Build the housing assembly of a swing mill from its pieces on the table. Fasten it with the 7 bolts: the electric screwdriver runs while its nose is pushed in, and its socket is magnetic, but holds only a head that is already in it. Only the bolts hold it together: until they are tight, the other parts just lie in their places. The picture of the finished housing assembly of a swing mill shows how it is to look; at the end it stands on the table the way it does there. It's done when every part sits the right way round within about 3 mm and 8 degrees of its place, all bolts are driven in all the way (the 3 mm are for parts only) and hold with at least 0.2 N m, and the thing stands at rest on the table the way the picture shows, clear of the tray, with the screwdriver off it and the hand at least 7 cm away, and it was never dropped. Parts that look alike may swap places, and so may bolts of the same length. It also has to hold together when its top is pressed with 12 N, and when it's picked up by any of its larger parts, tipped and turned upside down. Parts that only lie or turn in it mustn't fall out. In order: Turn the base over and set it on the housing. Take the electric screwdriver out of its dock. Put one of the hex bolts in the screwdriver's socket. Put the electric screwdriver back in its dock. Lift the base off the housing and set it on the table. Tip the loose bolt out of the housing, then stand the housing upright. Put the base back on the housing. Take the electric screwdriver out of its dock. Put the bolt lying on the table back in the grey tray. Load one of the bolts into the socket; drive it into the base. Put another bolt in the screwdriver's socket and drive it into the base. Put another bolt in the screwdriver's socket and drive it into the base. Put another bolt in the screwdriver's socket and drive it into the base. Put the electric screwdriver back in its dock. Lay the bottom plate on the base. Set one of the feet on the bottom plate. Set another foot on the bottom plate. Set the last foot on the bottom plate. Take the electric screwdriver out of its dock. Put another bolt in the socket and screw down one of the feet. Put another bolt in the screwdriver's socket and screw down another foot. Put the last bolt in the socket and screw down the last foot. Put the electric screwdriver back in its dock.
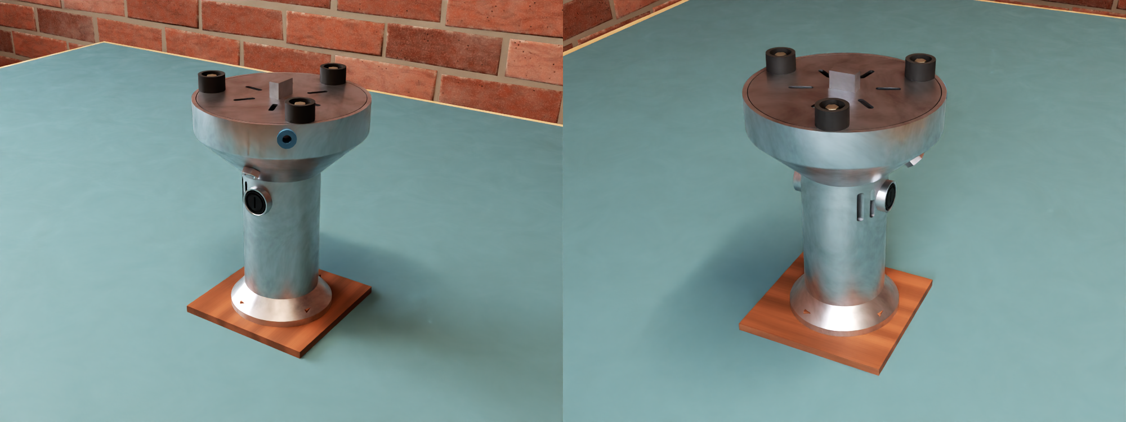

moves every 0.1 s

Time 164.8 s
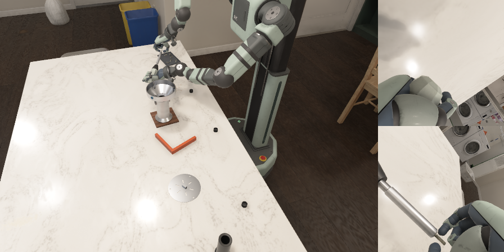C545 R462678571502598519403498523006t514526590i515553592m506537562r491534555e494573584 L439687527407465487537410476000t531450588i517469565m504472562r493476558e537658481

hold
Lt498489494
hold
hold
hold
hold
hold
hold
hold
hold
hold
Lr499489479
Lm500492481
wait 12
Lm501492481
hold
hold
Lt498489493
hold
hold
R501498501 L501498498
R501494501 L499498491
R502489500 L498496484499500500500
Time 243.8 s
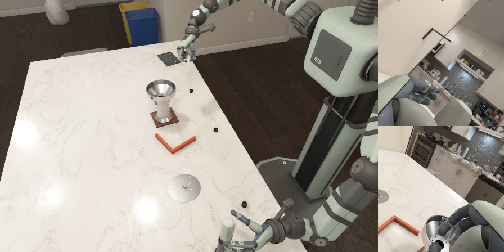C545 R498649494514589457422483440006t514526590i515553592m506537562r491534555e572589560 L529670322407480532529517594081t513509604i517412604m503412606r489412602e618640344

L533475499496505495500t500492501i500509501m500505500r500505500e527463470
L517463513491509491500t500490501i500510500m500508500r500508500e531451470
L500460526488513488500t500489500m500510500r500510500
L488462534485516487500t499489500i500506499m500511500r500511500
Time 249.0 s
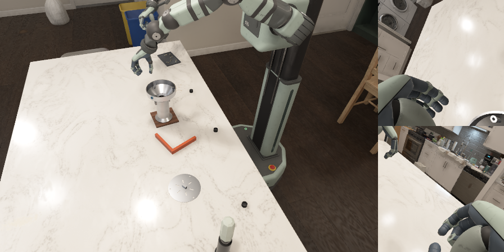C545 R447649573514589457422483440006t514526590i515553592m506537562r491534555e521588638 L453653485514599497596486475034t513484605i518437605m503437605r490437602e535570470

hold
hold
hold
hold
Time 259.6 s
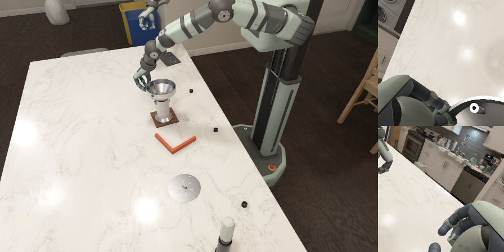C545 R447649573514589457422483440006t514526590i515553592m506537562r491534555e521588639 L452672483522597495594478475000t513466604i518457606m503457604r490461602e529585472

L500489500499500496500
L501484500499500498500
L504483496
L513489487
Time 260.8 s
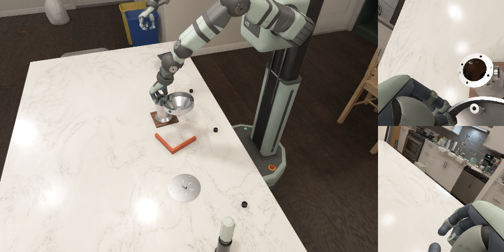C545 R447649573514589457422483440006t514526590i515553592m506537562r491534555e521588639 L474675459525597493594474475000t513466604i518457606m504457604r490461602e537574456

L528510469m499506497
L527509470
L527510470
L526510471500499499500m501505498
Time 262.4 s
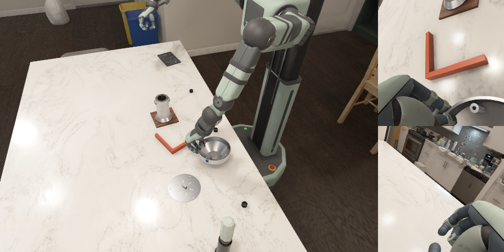C545 R447649573514589457422483440006t514526590i515553592m506537562r491534555e521589639 L508701419525597494594474476000t513466604i518457606m503457604r490461602e551587429

hold
Lm501504498
L501498500
hold
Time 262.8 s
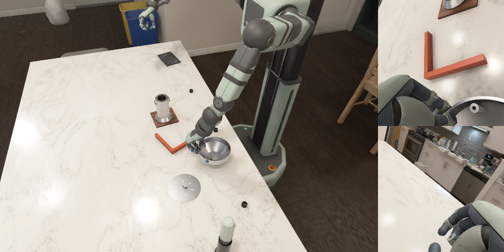C545 R447649573514589457422483440006t514526590i515553592m506537562r491534555e521589639 L508702419525597494594474476000t514466604i518457606m504457604r490461602e551588429

hold
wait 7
Lm500504499
Lr500503498
hold
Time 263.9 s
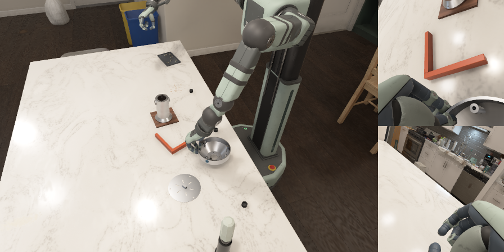C545 R447649573514589457422483440006t514526590i515553592m506537562r491534555e521589639 L508702419525597494594474476000t514466604i518457606m504456605r490461602e551588429

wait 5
Lt504467480
hold
hold
hold
Li497525486
hold
hold
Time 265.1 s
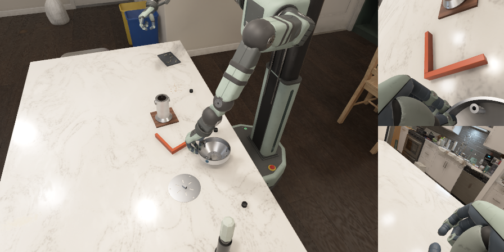C545 R447649573514589457422483440006t514526590i515553592m506537562r491534555e521589639 L508702419525597494594474476000t513466604i518457606m504456605r490461602e551588429

Li497526485
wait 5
Lt503467480
hold
hold
hold
Lr501503499
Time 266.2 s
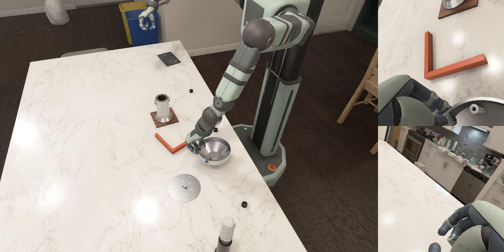C545 R447649573514589457422483440006t514526590i515553592m506537562r491534555e521589639 L508702419525597494594474476000t513466604i518457606m504456605r490461602e551588429

hold
L501499500500500500500
L502500499502500502500
L503502499504500504500
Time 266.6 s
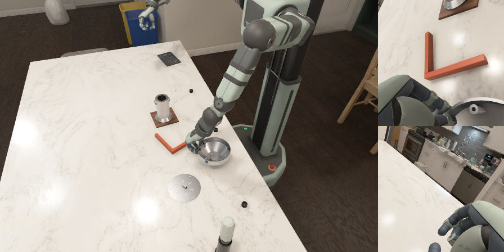C545 R447649573514589457422483440006t514526590i515553592m506537562r491534555e521589639 L508702419524597494594475476000t513466604i518457606m504456605r490461602e551588428

L503504499504500504500
L502504499
L501503500
hold
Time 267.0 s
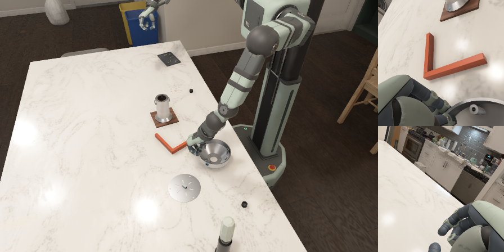C545 R447649573514589457422483440006t514526590i515553592m506537562r491534555e521589639 L509704419520598499595480475000t513466604i518457606m504456605r490461602e553591425

hold
hold
Lt504467481
hold
L501499500500500500500t502480491i498515493m500503498r500502499
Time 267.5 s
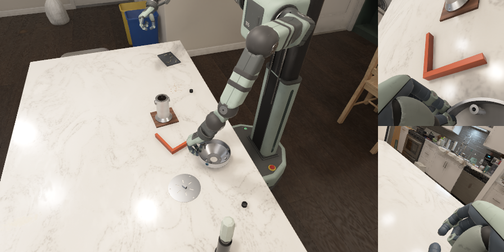C545 R447649573514589457422483440006t514526590i515553592m506537562r491534555e521589639 L508704419520598498595480475000t513466604i518457606m504456605r490461602e553591425

Lt500498500i500501500m500501500r500501500
Lt500501500i500499500m500499500r500499500
hold
Lt500500499i499499500m500498500r500498500
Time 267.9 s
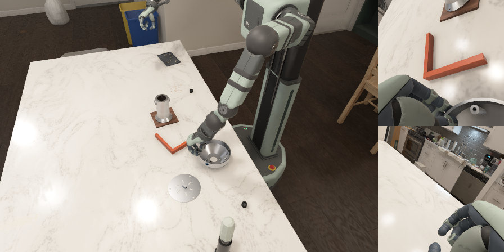C545 R447649573514589457422483440006t514526590i515553592m506537562r491534555e521589639 L508704419520598498595480475000t513468605i518455606m504456605r490460602e553591425

Lt500500499m500498500r500498500
Lt500503499i500496499m500495500r500495500
Lt500508500i500490499m500492500r500492500
Lt500511500i500484499m500490500r500489500
Lt500511500i500487500m500489500r500487500
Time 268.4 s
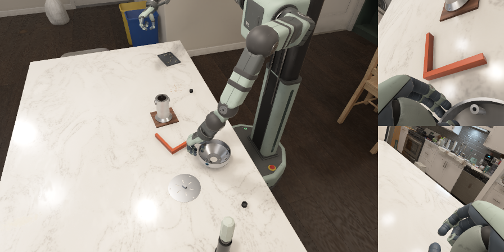C545 R447649573514589457422483440006t514526590i515553592m506537562r491534555e521589639 L508704419520598498595480475019t513476604i518443605m504446605r490450602e553591425

Lt500509500i500492500m500491500r500486500
Lt500505500r500491500
Lr500494500
hold
hold
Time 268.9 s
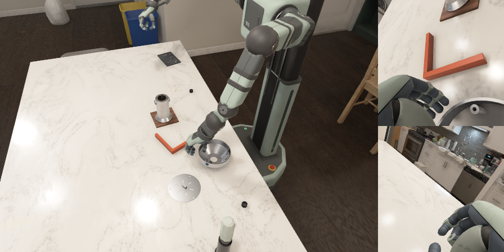C545 R447649573514589457422483440006t514526590i515553592m506537562r491534555e521589639 L508704419520598498595480475031t513483604i518439605m504439605r490438602e553591425

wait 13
Rt500498502i500503502m500500501
Rt500487510i499516506m499502511r500500506
Rt500466512i500534506m498524530r499510528
Rt499451502i502548499m498551533r498544541
Rt497455490i504537495m499564519r497569529
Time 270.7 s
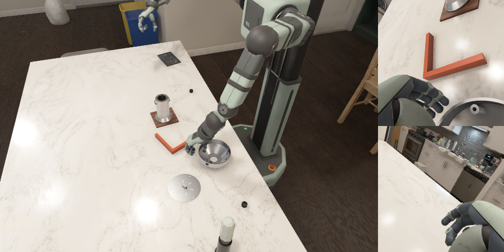C545 R447649573514589457422483440042t514506602i514576599m504546583r491536572e521589639 L508704419520598498595480475032t513483604i518439605m504439605r490438602e553591425

Rt498472487i504523492m500555500r499568506
Rt499488491i502511494
Rr501517492
Rt500497497m500504498
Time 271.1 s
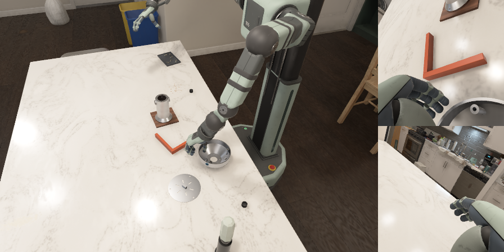C545 R447649573514589457422483440081t512470591i518609590m503609592r489609589e521589639 L508704419520598498595480475032t513483604i518439605m504439605r490438602e553591425

hold
hold
hold
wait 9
R504503494499499501500 L501499500
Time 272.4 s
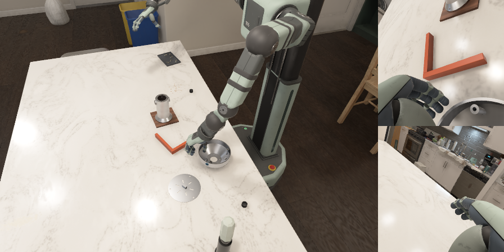C545 R447649572513589457422482440081t512468589i518610590m503610591r490611588e521589639 L508704419520598498595480475032t513483604i518439605m504439605r490438602e553591425

R506507487498498502500 L501497500
R510513480496497502500 L501496500
R513517474494496502500 L501496500
R515522468491496502500 L501495500
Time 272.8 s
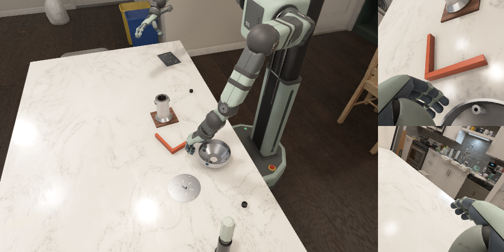C545 R452656562513586451426476437081t512468589i518610590m503610591r490611588e519591638 L509703419520598498595480475032t513483604i518439605m504439605r490438602e553590426

R516525464487496501500 L501494501
R517527462484497498500 L500494501
R517527461481499496500 L500494500
R517528462479502493500 L501494500
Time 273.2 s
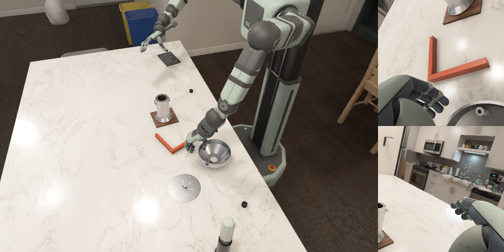C545 R458666547518573434427465441081t512468589i518610590m503610591r490611588e511601632 L508701419520598498595480475032t513483604i518439605m504439605r490438602e554588426

R518529464477505491500 L502493500t500501500i500499500m499499500
R517528466476508489500 L502493500500500501500
R517528467477511487500 L502493500r500499500
R516526469479513486500 L501493501500499501500m500499500
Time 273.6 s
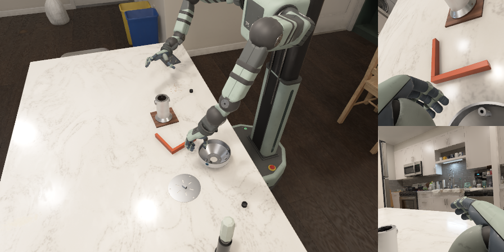C545 R465678530519543412415462463081t512468589i518610590m503610591r490611588e505623622 L508698419519598498595481475033t513484604i518438605m503438605r490438602e555585426

R516524471480515486500 L501494501500499502500
R515522472482517485500 L501495500
R515522472484518485500 L501494500499500502500
R514519474486518485500 L502494501499499502500
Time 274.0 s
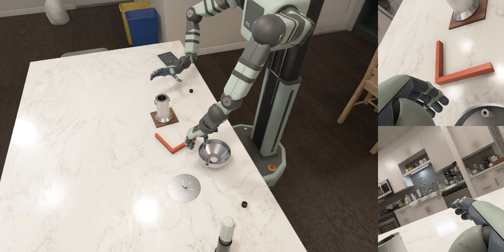C545 R471688516499511401402480499081t512468589i518610590m503610591r490611588e508644609 L508695419516599498596484476034t513484604i518438605m503437605r490437602e556583426

R514517476487519485500e519540472 L502495501
R510515475490516487500 L501496501500500501500
R506515473493513490500 L501496501500500502500
R501511473496508494500 L501497501
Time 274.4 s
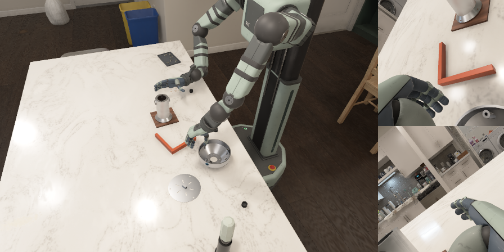C545 R474695504478500403403499522081t512468589i518610590m503610591r490611588e515659596 L509694419514599498596486477034t513484604i518438605m503437605r490437602e557582425

R497507476 L500497501499499501500
R495505482 L500497502
R497503487
R499501493 L501498502
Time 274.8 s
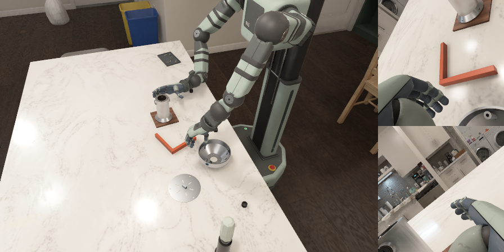C545 R472697496477499403403500523081t512468589i518610590m503610591r490611588e517662587 L508693419513599497597486478034t513484604i518438605m503437605r490437602e558581426

L501498501500500501500
R501499500
hold
hold
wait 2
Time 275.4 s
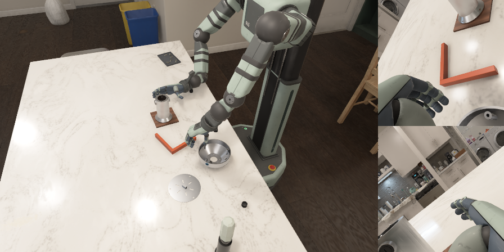C545 R472697496477500403403500523081t512468589i518610590m503610591r490611588e517662586 L508693419513599497597487478034t513484604i518438605m503437605r490437602e558581425

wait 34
R500499498t500501501i500499501m500499501r500499500
R498500492
R497500486t500501500i500498501r500498501
R496499484t500504502i500496502m500498500
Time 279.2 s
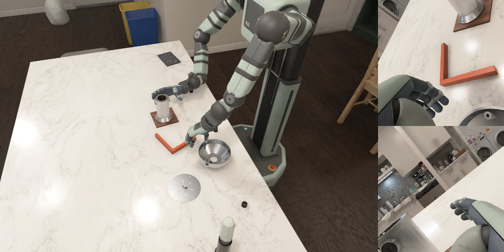C545 R471697493477499403403500523081t512469590i518609591m503610592r490610588e517663584 L509693419513599497597487478034t513484604i518438605m503437605r490437602e558581425

R500500501t500508505i500494503m500497501r500498502
Rt500511507i500493504m500496502
R501499501t500509506
Rt500507504i500496502
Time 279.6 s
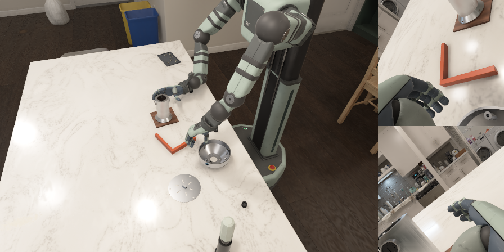C545 R471697493477500403403500523081t512479596i518602595m504606593r490608590e517663584 L509693419513599497597487478034t513484604i518438605m503437605r490437602e558581425

Rt500505503i500497502m500498501
Rt500491495i500506497m500502500
Rt500491495i500506498m500502500r500499501
R500499500t500494497i500504499r500498502
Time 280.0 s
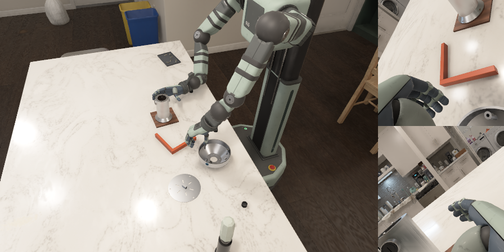C545 R471697493477500403403500523081t512475594i518606593m504607594r490607591e517663584 L508693419513599497597487478034t513484604i518438605m503437605r490437602e558581425

R500499499t500502501i500498501m500499500
R499499497t500499499i500499500m500499501
R499500496t500499499i500499500
R500499496t500499500i500500501m500501500
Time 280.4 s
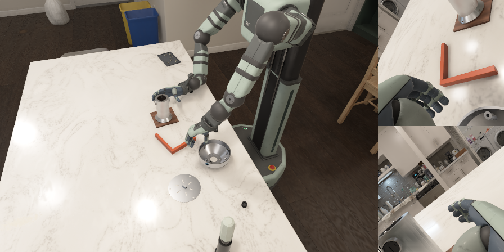C545 R471697491477499403403500523081t512475594i518604594m504606595r490606592e517663582 L509693419513599497597487478034t513484604i518438605m503437605r490437602e558581425

R501499496t500504503i500497502m500499500
R500500496t501510506i500493504m500497501
R499500497t500499499i500500499m500499501r500499501
R499499497i500503499m500499502
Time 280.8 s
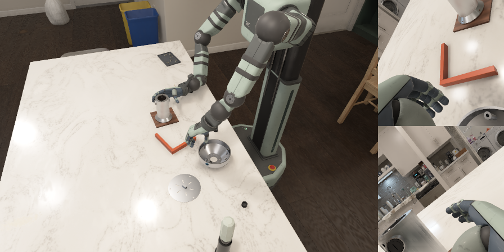C545 R471697490477500403403500523081t513479597i518601596m504605595r490605593e518663580 L509693420513599497597487478034t513484604i518438605m503437605r490437602e558581425

R499500496i500504498m500500501
R499499495
R500498496t500498499
R499499497t500499500i500499501m500499501
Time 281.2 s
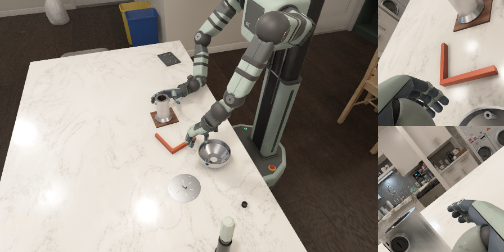C545 R470697487477500403403500523081t512475594i518604595m504604596r490605593e518663578 L508693419513599497597487478034t513484604i518438605m503437605r490437602e558581425

R499499498t500503502i500497502m500498501
R500499498t501500500i501500500m500499500
R500499498i500500499r499499500
R500500497t500499500i500501499
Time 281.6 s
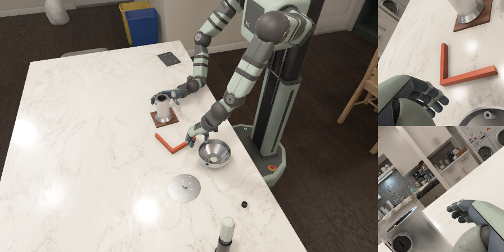C545 R470697486477500403403500523081t513475595i518603595m504603597r490604593e518663577 L509693419513599497597487478034t513484604i518438605m503437605r490437602e558581425

R499500496t500501500
R499499496
R499499497t500501500m500500501
R500499498m499500500r500499501
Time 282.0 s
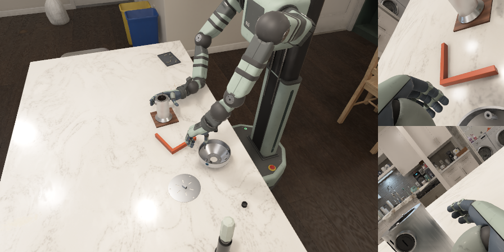C545 R469697483477500403403500523081t513476595i518603595m504603597r489604593e519663575 L508693419513599497597487478034t513484604i518438605m503437605r490437602e558581425

R500499497t500506504i500496502m500498501
R500500497t500514507i500492504m500495501
R500500496t501523509i499487505m500492502
R500500496i500489504m500493502
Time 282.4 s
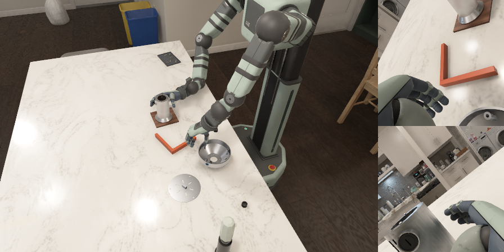C545 R469697482477499403403500523081t513488601i518596599m503599598r489603594e519663573 L509693420513599497597487478034t513484604i518438605m503437605r490437602e558581425

R500500496t500489495i500506498m500503500
R500500496
R500500496
R499500496
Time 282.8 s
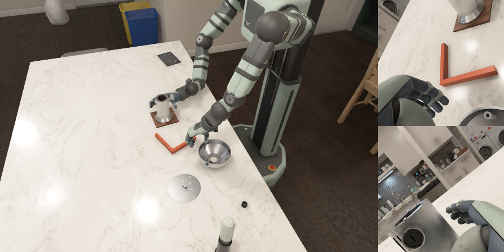C545 R468697480477500403403500523081t513478597i518601597m503601598r489603594e520664571 L509693419513599497597487478034t513484604i518438605m503437605r490437602e558581425

R499500496t500498499r500499501
R499499496
R499499496
R499499497
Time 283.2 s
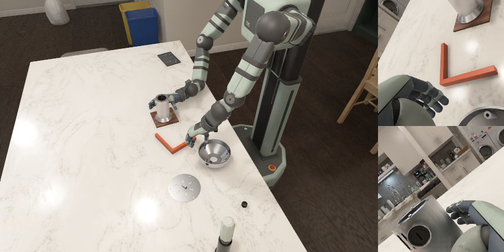C545 R468697478477500403403500523081t513478597i518601597m503602598r489602595e520664569 L509693419513599497597487478034t513484604i518438605m503437605r490437602e558581425

R499499498i500499500m500499500
R499498498
R500498497
R500499497
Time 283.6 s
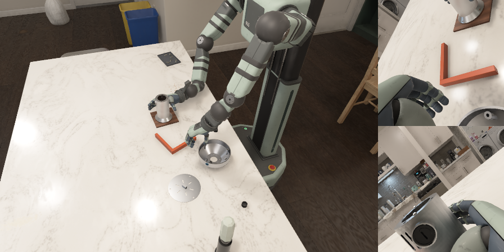C545 R467697476477500403403500523081t513478597i518600597m503601598r489602595e521663567 L509693419513599497597487478034t513484604i518438605m503437605r490437602e558581425

R500499497
hold
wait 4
Rt500501500i500501499m500501500r500499501
Rt500504503i500498502m500497503r500496503
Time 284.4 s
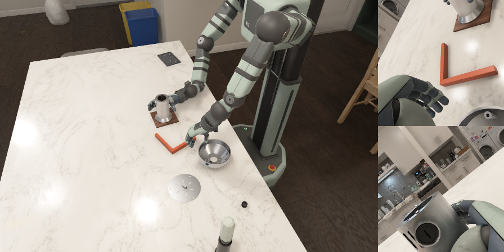C545 R467697475477500403403500523081t513478597i518600597m503601598r489602595e521663566 L508693419513599497597487478034t513484604i518438605m503437605r490437602e558581425

Rt500505503i500497502m500496503r500495503
Rm500495503r500494503
Rt500503501i500495503m500495503r500494503
Rm500495503r500495503
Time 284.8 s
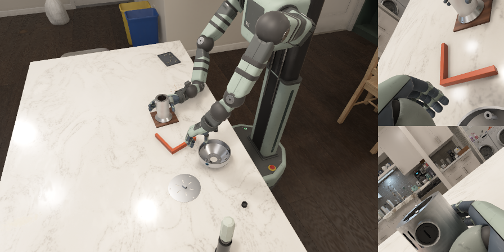C545 R467697475477500403403500523081t513483600i518597599m503596601r489595599e521663566 L508693419513599497597487478034t513484604i518438605m503437605r490437602e558581425

Rt500501501m500496503r500496503
Rt500501501i500496503m500495503r500496502
Rt500502502m500495502r500495501
Rt500504502i500495503m500494501r500494501
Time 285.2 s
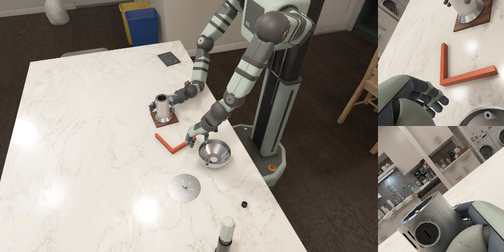C545 R467697475477500403403500523081t513484601i517593602m503590605r489590602e521663566 L508693419513599497597487478034t513484604i518438605m503437605r490437602e558581425

Rt500506503i500493503m500495500r500495500
Rt500508503i500493502m500495500r500494500
Rt500506502m500495500r500495500
Rt500505501i500495500m500495500r500495500
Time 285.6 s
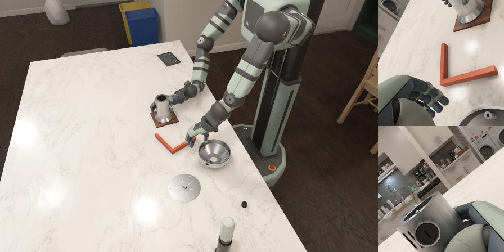C545 R467697475477500403403500523081t513491604i517585605m503584605r490583602e521663566 L508693419513599497597487478034t513484604i518438605m503437605r490437602e558581425

Rt500505501i500495500m500495500r500494500
Rt500506500i500495500m500495500r500495500
Rt500506500i500494500m500495500r500495500
Ri500495500m500495500r500495500
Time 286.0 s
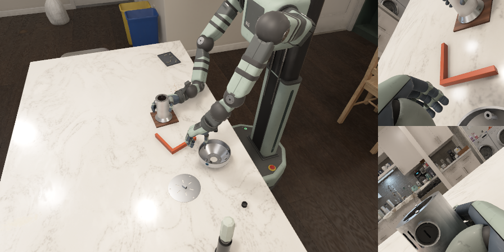C545 R467697475477500403403500523068t513498605i517579605m503578605r490577602e521663566 L508693419513599497597487478034t513484604i518438605m503437605r490437602e558581425

Rt500505500i500495500m500495500r500495500
Rt500505500i500494500m500495500r500495500
Rt500505500i500494500m500495500r500495500
Rt500505500i500495500m500495500r500495500
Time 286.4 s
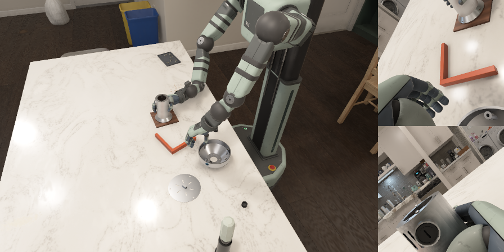C545 R467697475477500403403500523058t513503605i517573605m503573605r490571602e521663566 L508693419513599497597487478034t513484604i518438605m503437605r490437602e558581425

Rt500505500i500495500m500495500r500495500
Rt500505500i501500500m500495500r500495500
Rt500501500i500501500m500495500r500500501
Rt499499500m500495500r500501500
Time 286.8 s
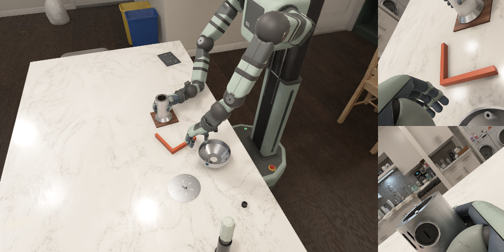C545 R467697475477500403403500523049t513507604i518570605m504567605r490567602e521663566 L508693419513599497597487478034t513484604i518438605m503437605r490437602e558581425

Rm500495500
Rt500503500i500498500m500500499r500499499
Rt501509500i500495500m500499499
Rt501514499i500493500m500498499
Rr500498500
Rt500511499i500493500m500495499
